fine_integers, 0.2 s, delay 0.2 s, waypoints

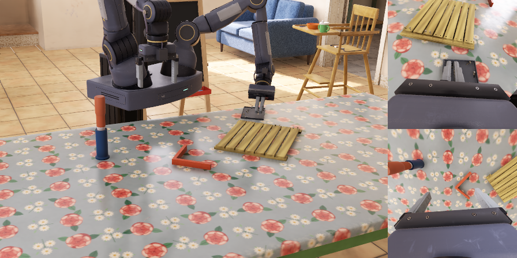R 433 -371 1023, 0 0 -100, 34 94 0, 110. L 463 203 792, 37 -73 -57, -89 -46 0, 6. Base. Camera 1514 -1470 1446, -60 72 -36, 76 65 2
43299,-37101,102265,5417,30921,17,10985,46278,20334,79243,20700,-12641,10783,616,0,0,0

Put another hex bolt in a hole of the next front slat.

43300,-37118,102259,5416,30923,35,11000,46335,20154,79764,20696,-12997,10537,17,-3,0,0
